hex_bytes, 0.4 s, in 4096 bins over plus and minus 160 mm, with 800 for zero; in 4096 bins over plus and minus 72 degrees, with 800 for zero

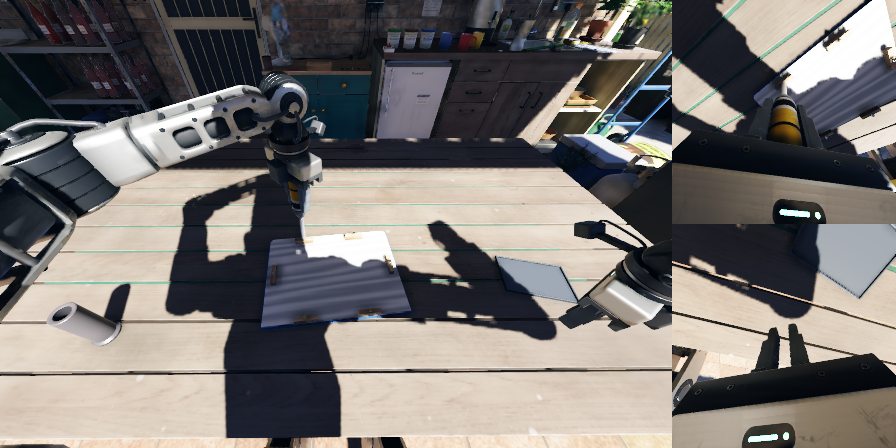R 403 384 144, 0 100 1, 87 0 49, 14. L -81 327 371, -1 100 0, 71 1 -70, 32. Base. Head 1 47. Camera 476, 0 73 68, 100 0 0

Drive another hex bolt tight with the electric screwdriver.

800800800800800800DEC80080080A800800800D13800800800800800
